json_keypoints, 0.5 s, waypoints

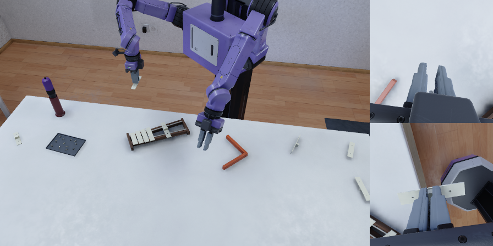R 466 -109 142, 1 -1 -100, -78 -63 0, 7. L 494 410 145, 47 17 -86, 35 -94 0, 16. Base. Camera 1014 949 1040, -44 -54 -72, -77 63 -1
{"right": {"points": [464.9, -107.7, 261.6, 476.3, -100.5, 141.6, 455.4, -117.3, 141.6]}, "left": {"points": [437.3, 389.4, 249.2, 500.1, 393.5, 145.5, 487.5, 427.3, 145.4]}, "base": [0.0, 0.0, 0.000]}

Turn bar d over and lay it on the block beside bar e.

{"right": {"points": [464.5, -110.4, 261.8, 475.0, -103.8, 141.9, 456.1, -119.1, 141.8]}, "left": {"points": [439.2, 386.5, 249.0, 502.0, 390.7, 145.2, 489.3, 424.5, 145.2]}, "base": [7.7, 1.2, 0.310]}
